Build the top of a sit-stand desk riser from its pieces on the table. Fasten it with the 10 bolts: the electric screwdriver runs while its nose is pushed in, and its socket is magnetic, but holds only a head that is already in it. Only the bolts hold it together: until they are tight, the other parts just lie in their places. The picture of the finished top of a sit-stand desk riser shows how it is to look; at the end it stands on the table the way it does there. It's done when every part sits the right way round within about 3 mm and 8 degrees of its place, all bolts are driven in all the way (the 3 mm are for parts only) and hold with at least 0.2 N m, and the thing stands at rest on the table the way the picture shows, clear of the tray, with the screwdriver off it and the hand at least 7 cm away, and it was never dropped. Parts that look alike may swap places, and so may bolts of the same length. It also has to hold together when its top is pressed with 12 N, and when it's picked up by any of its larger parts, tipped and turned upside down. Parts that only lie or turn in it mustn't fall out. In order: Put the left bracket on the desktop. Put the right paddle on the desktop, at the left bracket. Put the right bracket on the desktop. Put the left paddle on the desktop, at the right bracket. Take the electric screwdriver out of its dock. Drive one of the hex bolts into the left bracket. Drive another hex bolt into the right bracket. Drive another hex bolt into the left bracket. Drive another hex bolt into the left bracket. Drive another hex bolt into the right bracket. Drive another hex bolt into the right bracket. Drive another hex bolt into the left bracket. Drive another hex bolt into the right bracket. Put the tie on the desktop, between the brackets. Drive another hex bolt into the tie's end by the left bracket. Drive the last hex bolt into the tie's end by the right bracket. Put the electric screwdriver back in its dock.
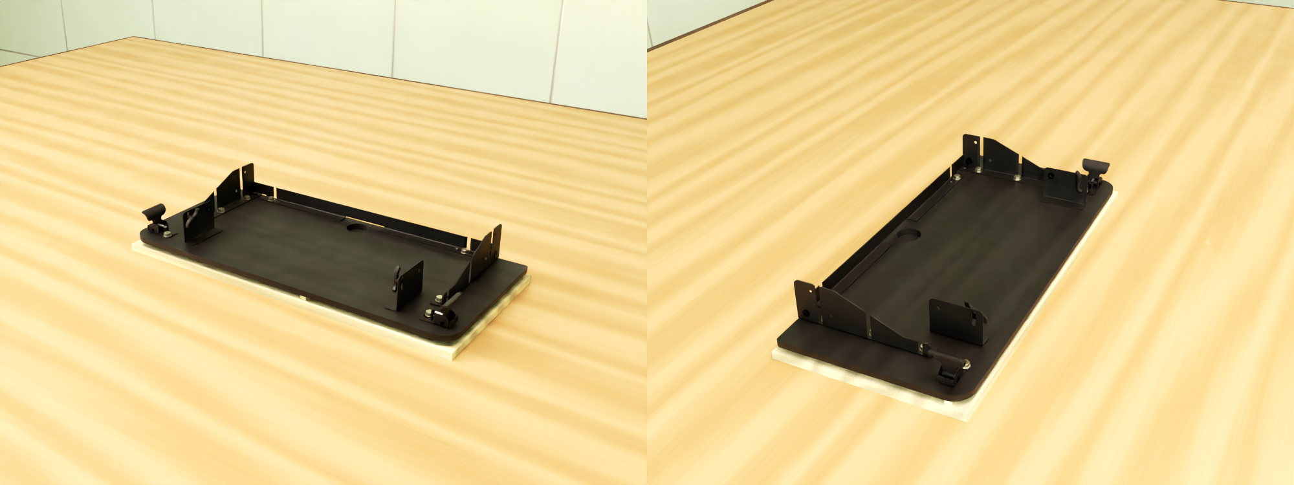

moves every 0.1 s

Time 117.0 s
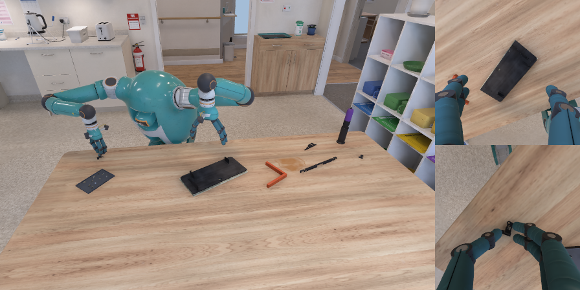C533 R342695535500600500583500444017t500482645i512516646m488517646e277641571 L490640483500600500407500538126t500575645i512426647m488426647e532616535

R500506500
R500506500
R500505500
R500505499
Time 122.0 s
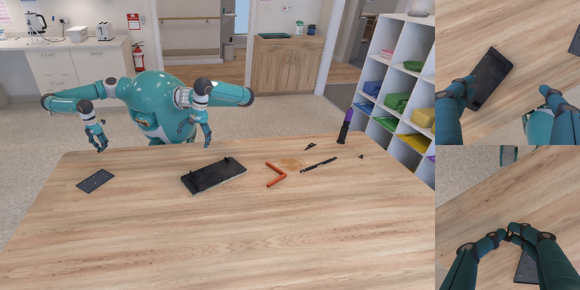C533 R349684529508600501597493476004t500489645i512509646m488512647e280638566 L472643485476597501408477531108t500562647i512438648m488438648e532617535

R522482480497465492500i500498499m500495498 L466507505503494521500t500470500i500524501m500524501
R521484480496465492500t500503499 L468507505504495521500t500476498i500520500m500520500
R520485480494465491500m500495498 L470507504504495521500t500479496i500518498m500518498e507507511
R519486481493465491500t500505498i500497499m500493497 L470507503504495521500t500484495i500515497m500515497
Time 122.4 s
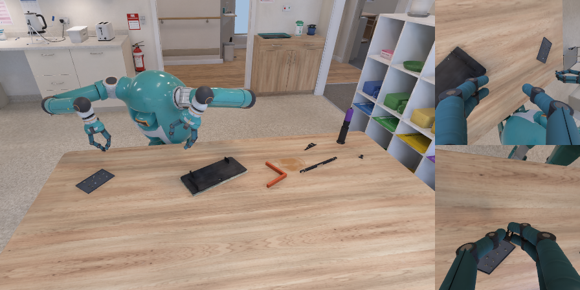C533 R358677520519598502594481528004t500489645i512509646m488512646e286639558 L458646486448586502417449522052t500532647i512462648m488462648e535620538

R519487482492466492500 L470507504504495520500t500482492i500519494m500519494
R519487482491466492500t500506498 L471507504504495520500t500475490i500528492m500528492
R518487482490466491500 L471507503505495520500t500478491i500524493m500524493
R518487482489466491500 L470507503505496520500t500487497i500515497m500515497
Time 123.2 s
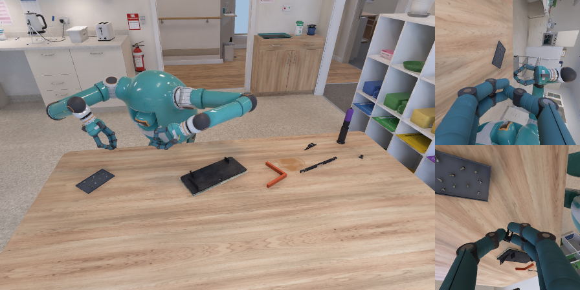C533 R375665505542591504519487597004t500489645i512509646m488511646e298642546 L429651490409542504458409502000t500502638i512495641m488495641e536626540

R522485480485471491500t500503499 L462507504506498519500
R522486480485473492500t500505499i500498499m500493498 L461508504505499517500i500490504m500490504e487498474
R520486481487477493500t500506498i500496499m500492497 L465508503504499512500
R518487482489481494500t500507497 L471507502503499507500
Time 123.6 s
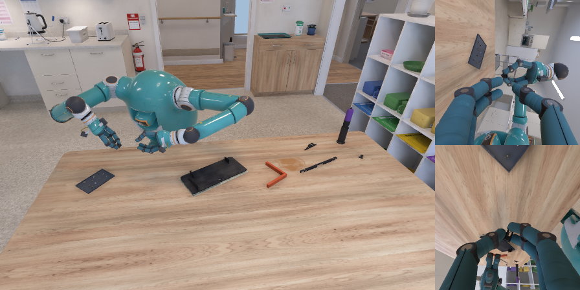C533 R385659496551586504478508597004t500489645i512509646m488511646e307641540 L413653491402519504481402494015t500517645i512484647m488484647e531626530

R516490485491486495500t500505498i500497499m500494498 L478505501501499504500e488497481
R512492490494491497500t500504498i500499499m500495498 L485503500
R506495495497496499500t500502499m500496498 L491502501
Ri500500499
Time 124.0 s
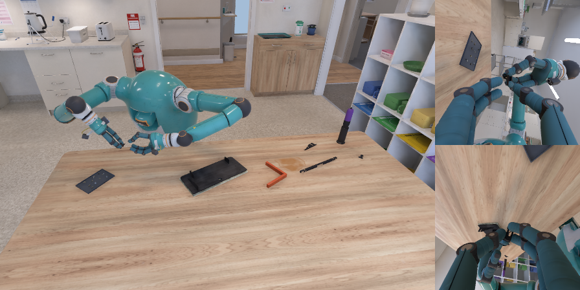C533 R390655491554584505464518592004t500489645i512509646m488512646e313640537 L406655492401515503484401493017t500517646i512484647m488484647e527626523

Ri500499500m500495498
Rt500506498i500498499m500493498
Rt500508497i500495499m500491497
hold
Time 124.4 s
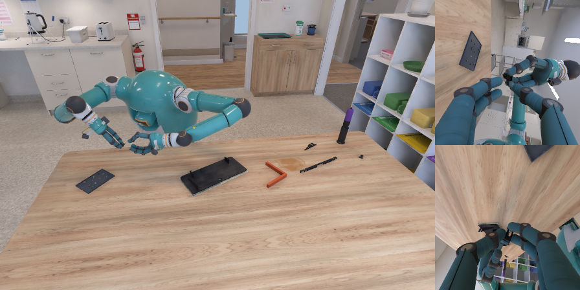C533 R390655491554584505465518592004t500489645i512509646m488511646e313640537 L406655492401515503484401493017t500517646i512484647m488484647e527626523

Rt500507497m500492497
Rt500505498i500498499m500493498
Rt500504499i500499499m500494498
Rt500503499i500500499m500495498
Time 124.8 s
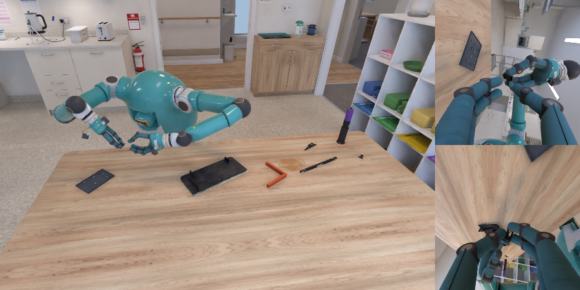C533 R390655491554584505465518592004t500489645i512509646m488512647e313640537 L406655492401515503484401493017t500517646i512484647m488484647e527626523

Rt500502499m500496498
Rt500501499i500501500m500497499
Rt500502499
Rt500504499i500499500m500495498
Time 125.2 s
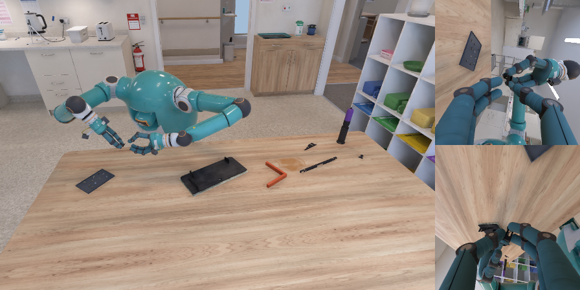C533 R390655491554584505465518592005t500488645i512509646m488512646e313640537 L406655492401515503484401493017t500517646i512484647m488484647e527626523

Rt500507497i500497499m500492497
Rt500507497i500495498
hold
Rt500505498i500497499
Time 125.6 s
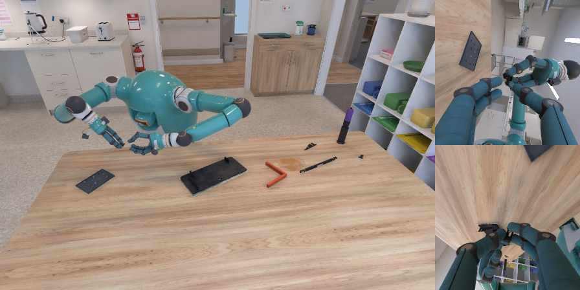C533 R390655491554584505465518592003t500489645i512508646m488512646e313640537 L406655492401515503484401493017t500517646i512484647m488484647e527626523

hold
Rm500493497
hold
Rt500504499
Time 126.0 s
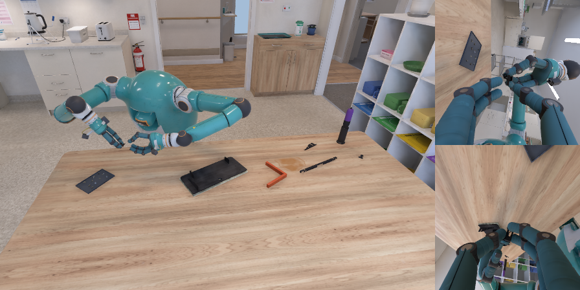C533 R390655491554584505465518592004t500489645i512508646m488511646e313640537 L406655492401515503484401493017t500517646i512484647m488484647e527626523

Rm500493498
Ri500498499
Rm500495498
Rt500503499i500499500
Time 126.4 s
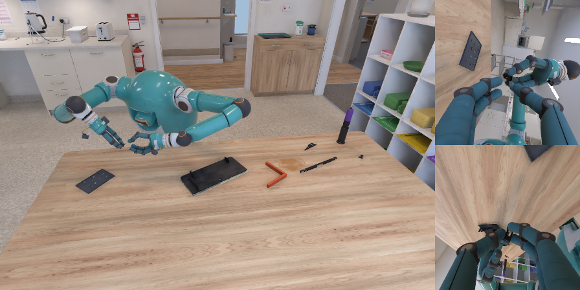C533 R390655491554584505465518592004t500489646i512508646m488511646e313640537 L406655492401515503484401493017t500517646i512484647m488484647e527626523

Rt500502499i500501500m500496499
Rm500497499
hold
hold
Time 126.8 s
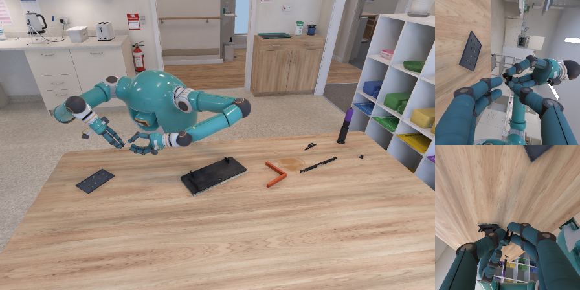C533 R390655491554584505465518592005t500488645i512509646m488512647e313640537 L406655492401515503484401493017t500517646i512484647m488484647e527626523

Rt500503499i500499500m500496499
Rt500504498i500498499m500495498
hold
hold
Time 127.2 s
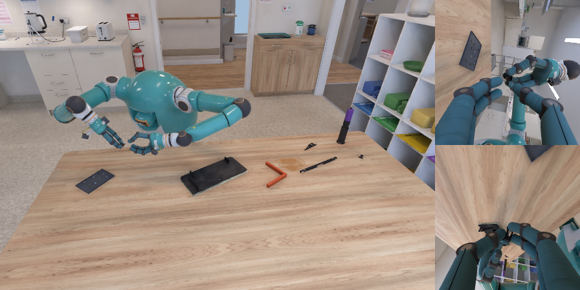C533 R390655491554584505465518592004t500489645i512509646m488512646e313640537 L406655492401515503484401493017t500517646i512484647m488484647e527626523

Rt500504499m500494498
Rt500506498i500497499m500493497
Rt500507498i500496499m500492497
Rm500493497
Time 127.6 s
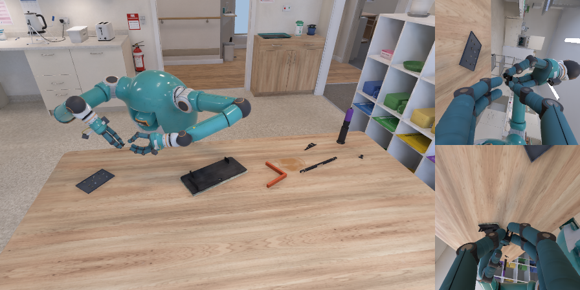C533 R390655491554584505465518592004t500489645i512509646m488511646e313640537 L406655492401515503484401493017t500517646i512484647m488484647e527626523

Rt500505498i500497499m500494498
Rt500504498i500499499m500495498
Rt500502499m500496499
Ri500501500
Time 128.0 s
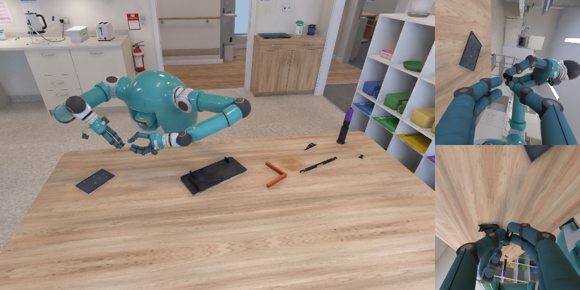C533 R390655491554584505465518592004t500489645i512509646m488511646e313640537 L406655492401515503484401493017t500517646i512484647m488484647e527626523

hold
Rt500504499i500499500m500495498
L498500499
L496501499500501501500
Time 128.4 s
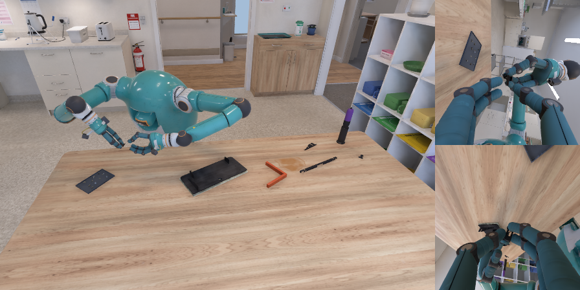C533 R390655491554584505465518592004t500489646i512509646m488512647e313640537 L405655491401515503484401493017t500517646i512484647m488484647e527626523

Rt500503499 L493502499500502503500
Rt500502499i500499500m500496499 L490502499500503504500
Rt500501499i500501500m500497499 L488502500500503504500
L488502501500503503500
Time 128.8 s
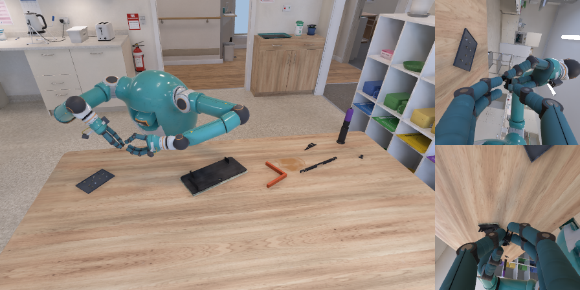C533 R390655491554584505465518592005t500488646i512509646m488512647e313640537 L401656491401510507489401494017t500517646i512484647m488484647e525634519

Rm500498499 L489502501500502502500
Rt500502499m500497499 L491501501500501501500
Rt500505498i500497499m500495498 L493500501
Rt500507498i500496499m500493498 L495500501
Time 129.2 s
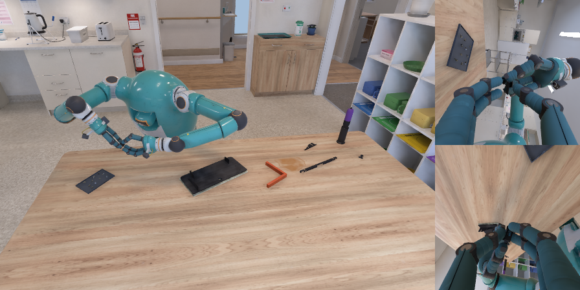C533 R390655491554584505465518592005t500488645i512509646m488512647e313640537 L397656492401508509491401494017t500517646i512484647m488484647e523638516

Rm500493497
Rt500506498
Rt500504498i500498499m500494498 L500500500
Rt500503499i500499500m500495499 Lt500495500i500505500m500505500
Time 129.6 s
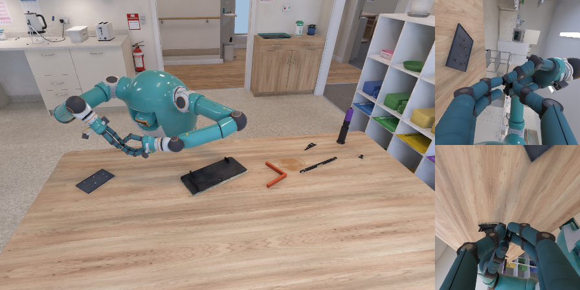C533 R390655491554584505465518592004t500489645i512508646m488512646e313640537 L397656492401508509491401494017t500517646i512484647m488484647e523638516

Rt500502499i500500499m500496499
Rt500501500i500501500m500497499 Lt500495500i500506500m500506500
Lt500495500i500506500m500506500
Lt500495500i500503500m500506500
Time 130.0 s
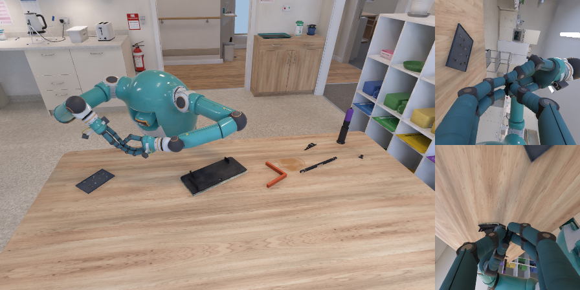C533 R390655491554584505465518592005t500488646i512509646m488512647e313640537 L397656492401508509491401494006t500512646i512489647m488489647e523638516

Rt500501499m500498499 Lt500494500i500500499m500501500
Ri500501500 Lt500498499i500503499m500502499
Lt500497498i500506498m500505498
Rt500503499i500499500m500496499 Lt500497498m500506497
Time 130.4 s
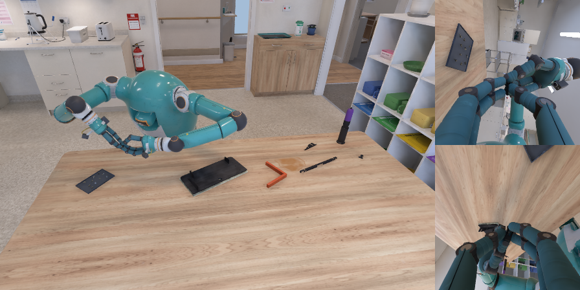C533 R390655491554584505465518592006t500488645i512510646m488512647e312640537 L397656492401508509491401494002t500509645i512490647m488490647e523638516

Rt500506498i500497499m500494498
Rt500509497i500495498m500492497 Lm500505498
Rt500508497i500495498
Rt500506498m500493498
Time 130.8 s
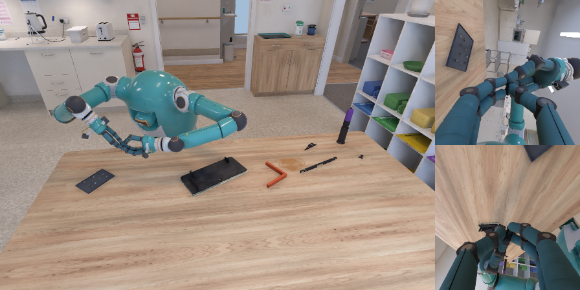C533 R390655491554584505465518592004t500489645i512509646m488511647e312640537 L397656492401508509491401494001t500509645i512491647m488491647e523638516

Rt500505498i500497499m500495498
Rt500504498
Rt500503499i500498500
Rt500502499i500499500m500497499
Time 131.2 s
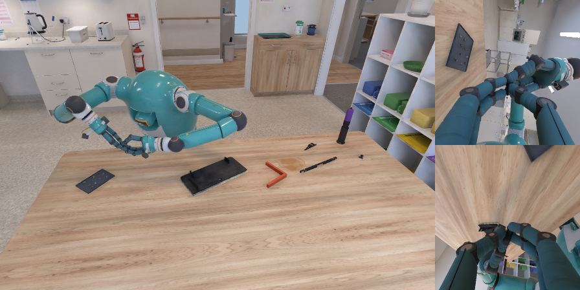C533 R390655491554584505465518592005t500489645i512509646m488511647e312640537 L397656492401508509491401494001t500509645i512491647m488491647e523638516

Rt500501500i500500499m500499500
Rt500499500i500501500m500501500
Rt500498500i500503500m500503500
Rt500496500i500504500m500504500
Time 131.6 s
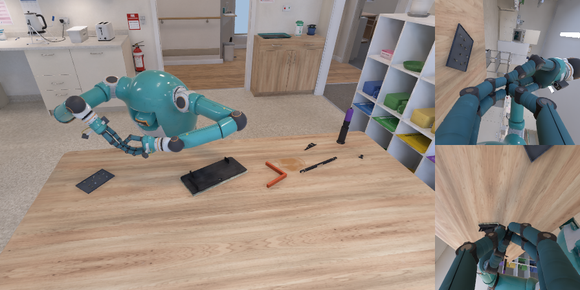C533 R390655491554584505465518592007t500487645i512510646m488513647e312640537 L397656492401508509491401494000t500508645i512491647m488491647e523638516

Rt500493500i500507500m500507500
Rt500490500i500508500m500508500
Rt500491500
Rt500496500i500504501
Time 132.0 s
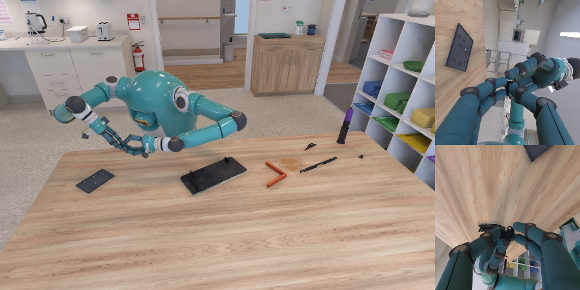C533 R390655491554584505465518592023t500478645i512518646m488520647e313640537 L397656492401508509491401494000t500509645i512491647m488492647e523638516

Rt500501500m500501500 Lm500503499
R499498499t500502500m500499500
R496493499
R492487499 Li500503499
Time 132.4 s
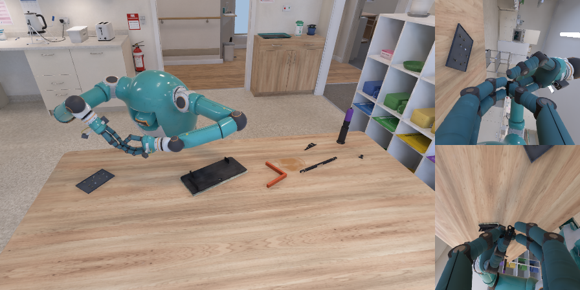C533 R389654491554584505465518592024t500479645i512520647m488521647e312639537 L397656492401508509491401494000t500509645i512492647m488492647e523638516

R488482499
R488480499
R489482499
R491487499
